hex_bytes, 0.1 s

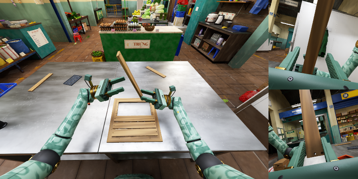R 45 349 311, -92 -38 -1, -1 0 100, 38. L -58 275 311, 92 -38 1, 1 0 -100, 64. Base. Head -1 45. Camera 565, 0 71 71, 100 0 0

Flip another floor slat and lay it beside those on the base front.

800800800800800800BE280280081C8008008006A6800800800800800
